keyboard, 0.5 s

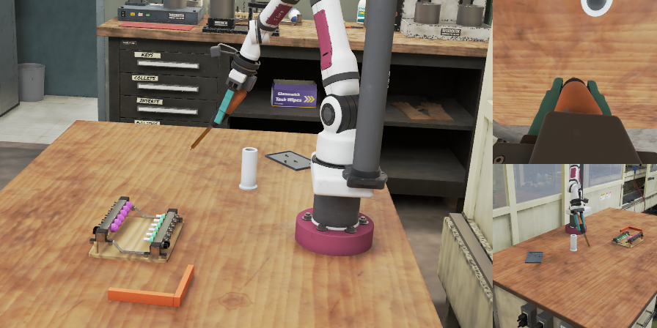R -42 474 1809, -35 93 13, -25 4 -97, 32. Camera 652, 1 31 95, 100 -5 0

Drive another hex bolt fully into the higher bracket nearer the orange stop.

> a76 r16 s79 i3 q24 l9 x32
